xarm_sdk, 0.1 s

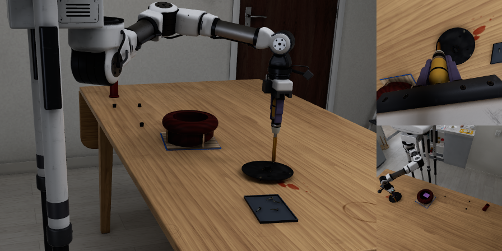R 781 51 919, 0 0 -100, -17 -98 0, 29. Base. Camera 17 -1279 1347, 33 90 -29, 94 -33 3
arm.set_servo_cartesian([780.7, 51.5, 918.8, -179.8, -0.1, -9.9])
arm.set_gripper_position(224)
base.move(0.0, 0.0, 0.0)

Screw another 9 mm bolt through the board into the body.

arm.set_servo_cartesian([780.3, 52.4, 918.2, -179.8, -0.1, -10.9])
arm.set_gripper_position(131)
base.move(0.0, 0.1, 0.0)
